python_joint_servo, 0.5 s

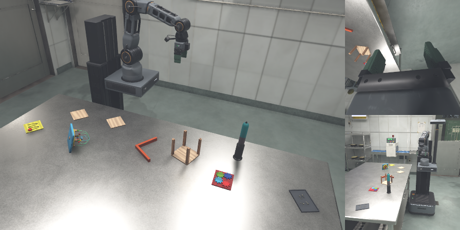R joints 9 0 106 0 74 -9, 425 -59 349, 1 0 -100, 1 100 0, 94. Torso joints 480. Base. Camera 884 -1428 872, -28 79 -54, 93 37 5
arm.servo_j([0.161, 0.003, 1.854, 0.006, 1.285, -0.155])
arm.gripper.move(0.094)
torso.move(0.480)
base.move(0.000, 0.000, 0.000)

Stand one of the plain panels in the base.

arm.servo_j([0.154, 0.009, 1.849, 0.006, 1.286, -0.153])
base.move(-0.062, 0.000, -0.004)
